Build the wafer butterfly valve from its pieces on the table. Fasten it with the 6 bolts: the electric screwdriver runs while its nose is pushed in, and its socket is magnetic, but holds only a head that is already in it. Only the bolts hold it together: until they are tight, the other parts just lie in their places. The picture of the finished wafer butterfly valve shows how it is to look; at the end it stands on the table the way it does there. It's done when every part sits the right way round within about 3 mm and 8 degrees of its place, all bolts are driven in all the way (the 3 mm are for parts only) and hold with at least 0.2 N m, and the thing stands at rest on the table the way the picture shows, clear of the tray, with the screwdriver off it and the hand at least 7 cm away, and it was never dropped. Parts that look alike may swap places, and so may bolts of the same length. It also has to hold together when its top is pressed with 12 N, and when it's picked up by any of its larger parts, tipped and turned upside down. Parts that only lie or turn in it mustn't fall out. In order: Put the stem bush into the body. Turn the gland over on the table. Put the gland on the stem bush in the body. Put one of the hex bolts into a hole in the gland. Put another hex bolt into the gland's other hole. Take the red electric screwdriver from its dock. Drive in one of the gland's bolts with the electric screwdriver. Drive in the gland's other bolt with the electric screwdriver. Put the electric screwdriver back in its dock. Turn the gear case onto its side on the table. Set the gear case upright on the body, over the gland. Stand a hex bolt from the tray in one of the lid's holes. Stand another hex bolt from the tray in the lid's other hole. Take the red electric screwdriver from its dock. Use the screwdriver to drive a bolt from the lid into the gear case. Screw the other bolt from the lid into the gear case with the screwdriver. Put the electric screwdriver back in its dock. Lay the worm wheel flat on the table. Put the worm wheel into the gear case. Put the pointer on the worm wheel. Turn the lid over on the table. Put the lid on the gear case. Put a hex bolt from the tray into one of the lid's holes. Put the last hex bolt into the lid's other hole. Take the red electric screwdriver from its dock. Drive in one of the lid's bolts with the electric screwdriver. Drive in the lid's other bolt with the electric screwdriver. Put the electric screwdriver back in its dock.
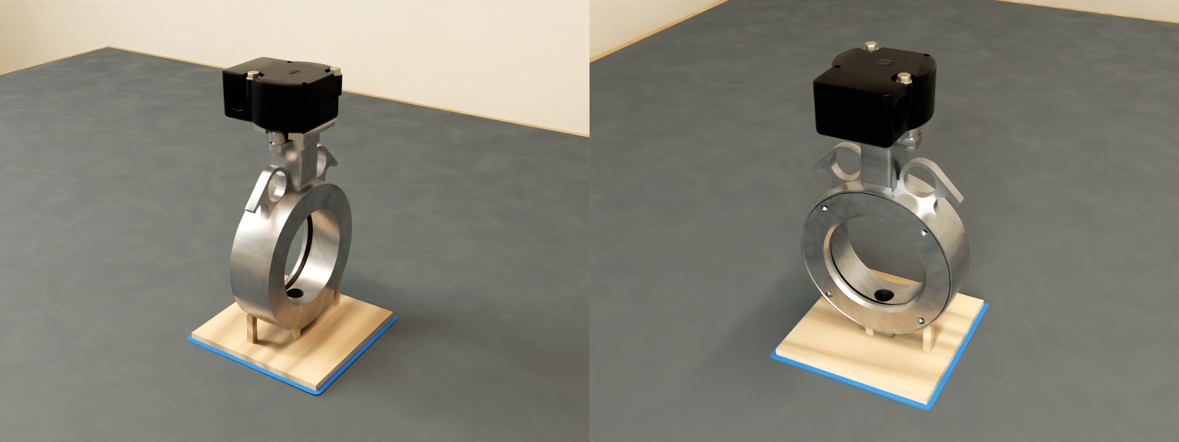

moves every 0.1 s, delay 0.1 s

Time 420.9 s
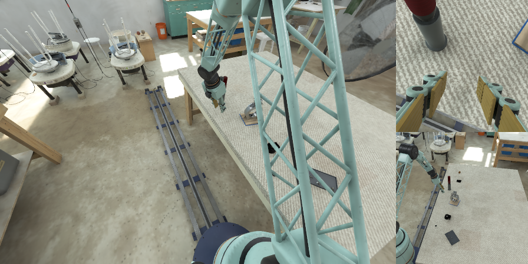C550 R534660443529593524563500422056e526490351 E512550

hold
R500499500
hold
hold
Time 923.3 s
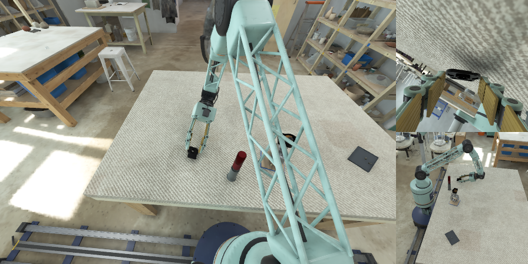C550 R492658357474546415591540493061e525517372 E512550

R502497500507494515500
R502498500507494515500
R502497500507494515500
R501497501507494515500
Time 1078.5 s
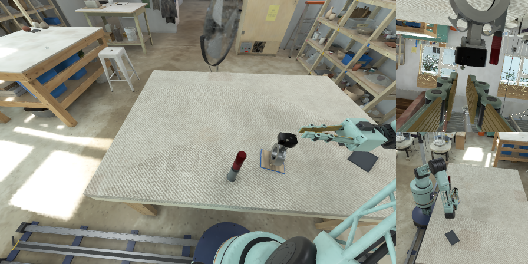C550 R613612345400502507492498400017e658504311 E512550

hold
hold
hold
hold
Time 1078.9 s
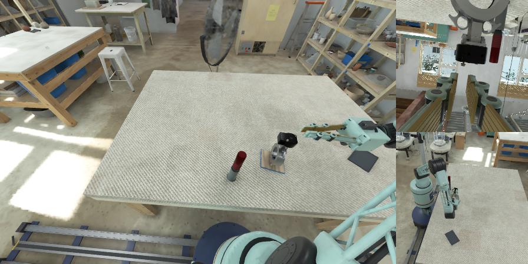C550 R614611345400501507493498400017e658503310 E512550

hold
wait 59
R500493500
R501483500
R501474500
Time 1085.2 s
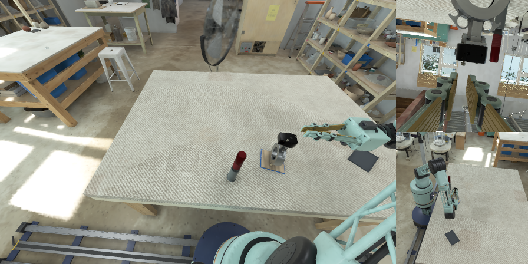C550 R614610345400501508492498400017e657503309 E512550

R501470501
R500474501
R500483500
R500491500
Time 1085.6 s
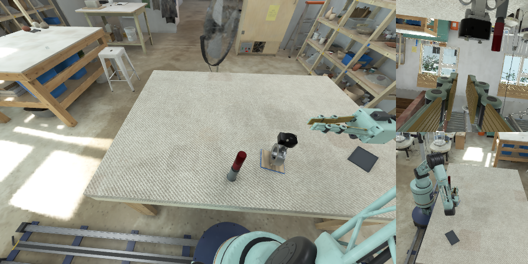C550 R615599346400502508492498400017e652494306 E512550

hold
hold
hold
hold
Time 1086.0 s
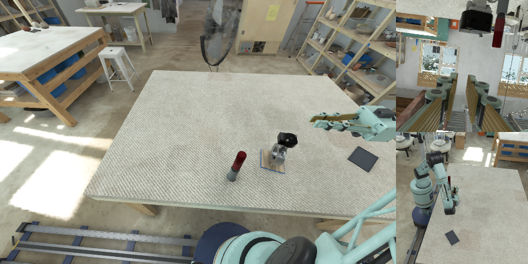C550 R615596346400502508492498400017e651493305 E512550

hold
hold
B500501500
B500506500
B498514500
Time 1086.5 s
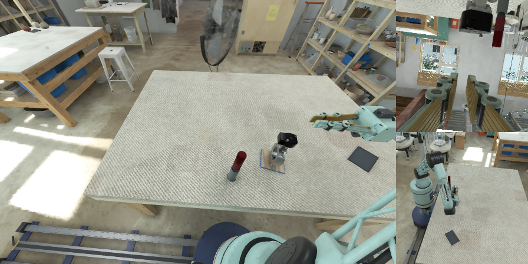C550 R615596346400501508492498400017e651493305 E512550

B496523500
B496531500
B495538500
B494545500
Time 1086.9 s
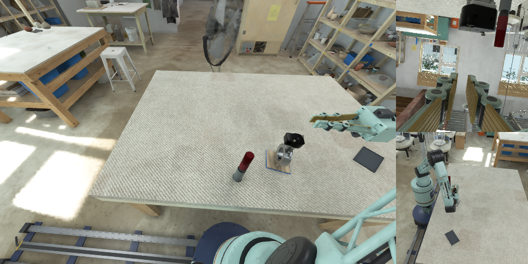C550 R615596346400501508492498400017e651493305 E512550

R499500500 B493551500
B492556500
B492560500
B491562500
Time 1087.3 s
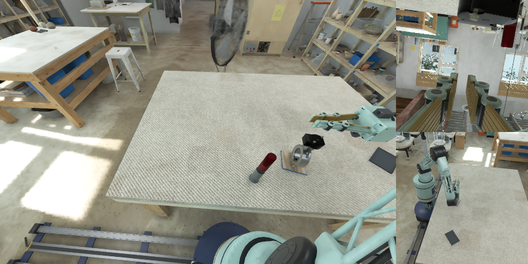C550 R614596346400501507493498400017e651493305 E512550

B491564500
B491566500
B490565500
B491564500
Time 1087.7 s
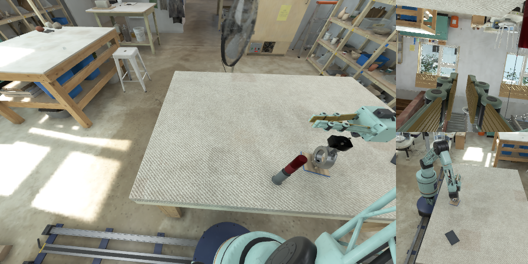C550 R614596346400501507493498400017e651493305 E512550

B492561500
B492558500
B493554500
B493549500
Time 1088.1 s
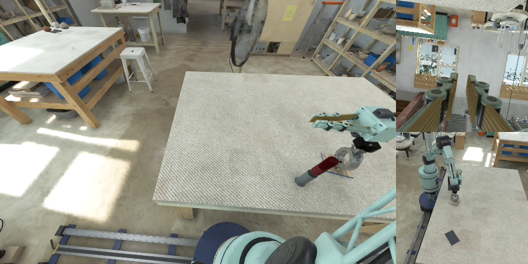C550 R614596346400501507493498400017e651493305 E512550

B493542501
B495535500
B497528500
B497520500
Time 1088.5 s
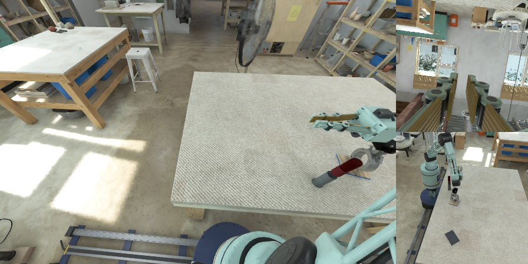C550 R614596346400501508492498400017e651493305 E512550

B498512500
hold
hold
hold
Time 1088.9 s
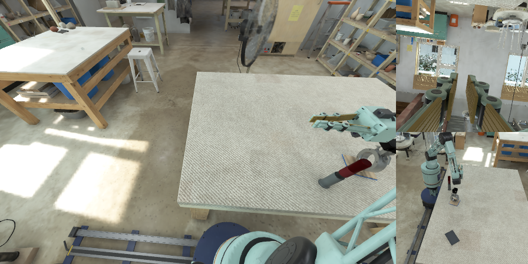C550 R614596346400501508492498400017e651493305 E512550

hold
hold
hold
hold
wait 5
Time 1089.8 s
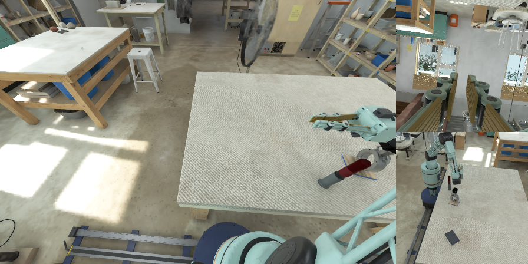C550 R614596346400501507492498400017e651493305 E512550

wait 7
R502499499
R505497497499500500500
R509498495496499498503
R513504494491496495500
R513507494488494493506
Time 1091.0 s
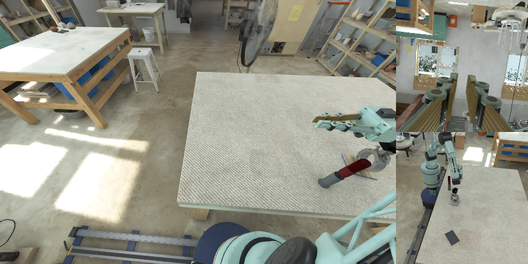C550 R617596344400503507493496400018e651492304 E512550

R510507495486494492500
R507505495485494491504
R507505497485494490500
R507505498486494489504
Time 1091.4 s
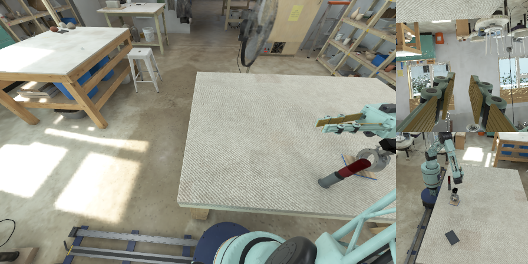C550 R622598342401514497499476403027e649490304 E512550

R506505498486495489500
R505505498486496488504
R506505498486496488500
R506505497487496488504
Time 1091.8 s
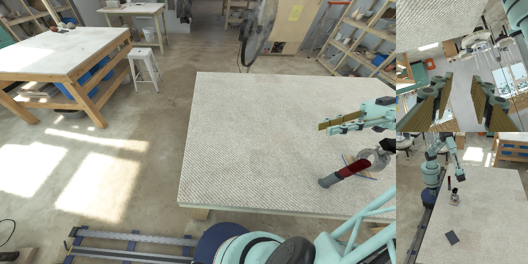C550 R624601341405528485500455411034e644487306 E512550

R507505497487496487500
R506505496488497486504
R505505497488497485500
R505505497489497485505
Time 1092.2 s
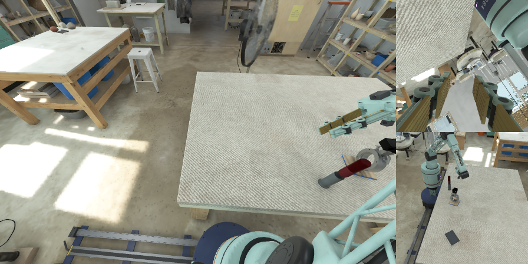C550 R627602340412540475495440420042e638484307 E512550

R506506497489498485500
R506506496490498484504
R506506496491498484500
R505505496491499483505
